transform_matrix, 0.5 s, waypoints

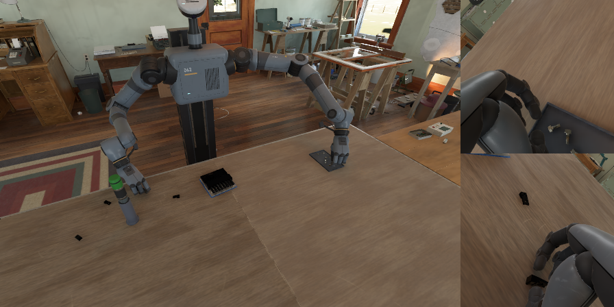R 395 -392 6, 0 0 -100, 91 42 0, 10, tips 17 27 108, 26 65 109, 6 44 75, -13 40 67. L 594 480 24, 0 -1 -100, -87 49 0, 5, tips 17 -31 108, 25 -61 109, 6 -44 75, -13 -40 67. Base. Camera 1181 -288 722, -74 30 -60, 38 92 -2
right matrix: -0.415 0.910 -0.003 0.395 0.910 0.415 -0.001 -0.392 0.000 -0.003 -1.000 0.006; gripper: 0.010; thumb: 0.017 0.027 0.108; index: 0.026 0.065 0.109; middle: 0.006 0.044 0.075; ring: -0.013 0.040 0.067
left matrix: -0.492 -0.870 -0.001 0.594 -0.870 0.492 -0.006 0.480 0.005 -0.002 -1.000 0.024; gripper: 0.005; thumb: 0.017 -0.031 0.108; index: 0.025 -0.061 0.109; middle: 0.006 -0.044 0.075; ring: -0.013 -0.040 0.067
base: 0.000 0.000 0.000

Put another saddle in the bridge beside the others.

right matrix: -0.415 0.910 -0.003 0.394 0.910 0.415 -0.002 -0.393 0.000 -0.003 -1.000 -0.002; gripper: 0.011; index: 0.026 0.066 0.109
left matrix: -0.492 -0.870 -0.001 0.595 -0.870 0.492 -0.006 0.480 0.005 -0.002 -1.000 0.024; gripper: 0.004; thumb: 0.017 -0.032 0.108
